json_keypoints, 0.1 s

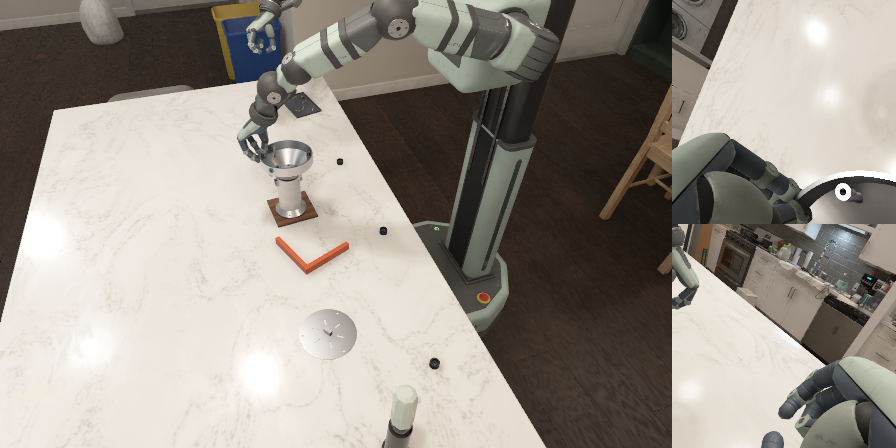R 534 -321 1028, 0 45 -89, 93 33 17, 6, tips 14 26 90, 15 53 92, 6 37 62, -9 34 55. L 624 27 934, -18 12 -98, -82 53 22, 0, tips 13 -34 104, 18 -43 106, 3 -43 104, -10 -39 102. Base. Camera 733 978 1613, -22 -68 -70, -95 31 -1
{"right": {"points": [534.0, -375.6, 1135.1, 522.2, -325.5, 1025.9, 546.4, -316.8, 1030.4], "thumb": [14.3, 26.3, 90.3], "index": [14.7, 53.1, 91.6], "middle": [5.6, 36.8, 62.3], "ring": [-8.5, 33.9, 55.1]}, "left": {"points": [646.3, 12.9, 1051.5, 616.3, 32.0, 936.5, 632.7, 21.5, 932.2], "thumb": [13.1, -34.4, 104.3], "index": [17.8, -43.1, 105.8], "middle": [2.9, -42.9, 103.8], "ring": [-9.7, -38.9, 102.0]}, "base": [0.0, 0.0, 0.000]}

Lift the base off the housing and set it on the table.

{"right": {"points": [533.8, -375.2, 1135.3, 522.0, -325.2, 1026.1, 546.2, -316.5, 1030.6], "thumb": [14.3, 26.4, 90.3], "index": [14.4, 53.9, 91.7], "middle": [5.5, 36.8, 62.4], "ring": [-8.5, 33.9, 55.2]}, "left": {"points": [651.7, 9.8, 1059.1, 617.7, 31.3, 945.6, 634.0, 20.9, 940.5], "thumb": [17.8, -68.7, 83.5], "index": [14.8, -20.1, 92.8], "middle": [4.3, -37.1, 101.0], "ring": [-9.1, -35.3, 100.2]}}
